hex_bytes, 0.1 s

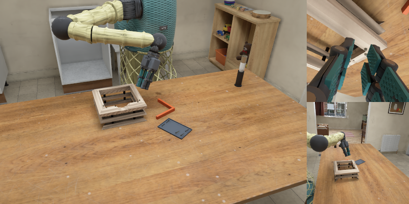R -45 642 1165, -33 86 -40, 72 -5 -69, 23. Base. Camera 816, 1 54 84, 100 -1 0

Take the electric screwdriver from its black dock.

8E285A75F80783981BCBA800800800
